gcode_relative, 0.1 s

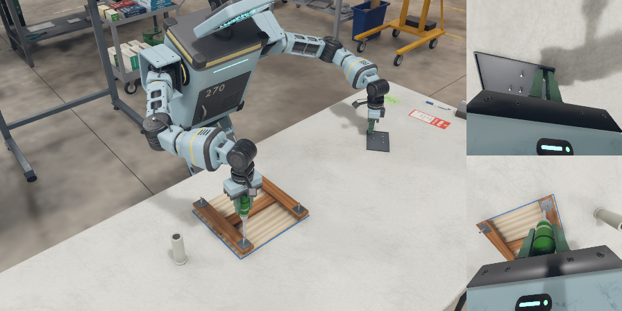R 629 -326 180, 0 -1 -100, -12 -99 1, 31. L 482 523 22, 0 0 -100, -61 80 0, 8. Base. Camera 1406 -919 1122, -65 47 -60, 61 79 -4

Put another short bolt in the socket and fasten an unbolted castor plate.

T1 G91 G1 X-0.1 Y0.0 Z-0.6 A0.0 B0.0 C0.0 S0.0
T2 G91 G1 X0.0 Y0.0 Z0.0 A0.0 B0.0 C0.0 S9.3
